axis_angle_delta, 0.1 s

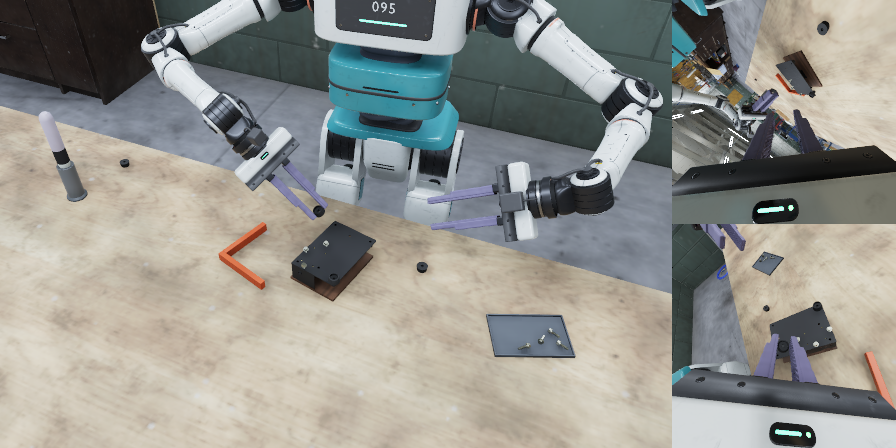R 442 -55 136, 3 70 -71, 69 -53 -49, 21. L 472 189 211, 1 -91 -41, 63 32 -71, 36. Base. Camera 1271 244 918, -70 -22 -68, -29 96 -1

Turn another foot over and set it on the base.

right position: -0.4 -0.4 -1.3; rotation: -0.27 -0.68 0.68 17.5; gripper: 0.0
left position: 0.0 0.0 0.0; rotation: 0.74 0.65 0.16 0.1
base: 0.0 0.0 0.0
